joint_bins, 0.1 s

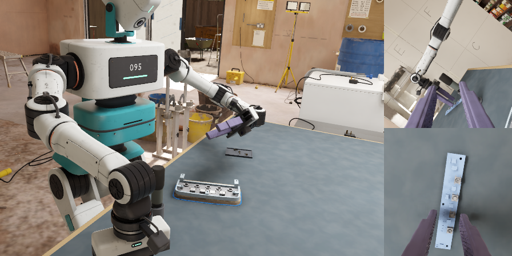R joints 81 32 -86 34 -94 84 -159, 618 -398 37, 0 0 -100, -33 -94 0, 39. L joints 27 57 -37 102 -30 60 -134, 415 104 211, 1 -100 0, -70 -1 -71, 39. Torso joints 304. Base. Camera 1008 -716 566, -61 72 -33, 75 66 6

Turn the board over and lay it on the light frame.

126 127 128 126 128 126 127 78 128 128 128 128 128 128 128 78 128 128 128 128
